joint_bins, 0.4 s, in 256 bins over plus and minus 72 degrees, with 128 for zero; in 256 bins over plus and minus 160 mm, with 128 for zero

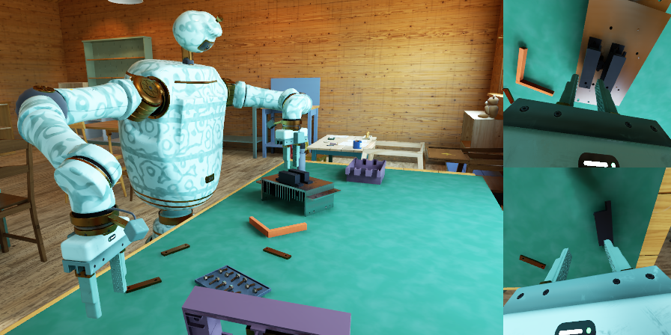R joints 44 91 -52 72 123 -86 -6, 361 -673 103, 2 2 -100, 19 -98 -1, 60. L joints 88 36 -82 120 121 -117 96, 412 116 161, 0 -1 -100, 44 90 -1, 31. Torso joints 279. Base. Camera 803 -1062 445, -41 88 -23, 91 41 -1

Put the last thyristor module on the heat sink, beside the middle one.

130 118 130 103 127 123 115 138 128 128 128 128 128 128 128 73 128 128 128 128
